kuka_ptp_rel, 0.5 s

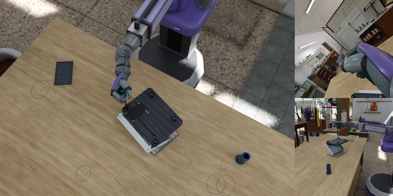R joints -6 98 47 78 -27 10, 743 209 373, 35 94 -3, 94 -34 7, 0, tips 35 64 102, 18 32 74, 6 29 74, -8 26 68, -19 27 69. Torso joints 545. Base. Camera 1023 477 1300, -33 -22 -92, -53 85 -2

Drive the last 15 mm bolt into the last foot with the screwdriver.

PTP_REL {A1 0.04, A2 -0.57, A3 -0.6, A4 1.10, A5 0.08, A6 -1.23}
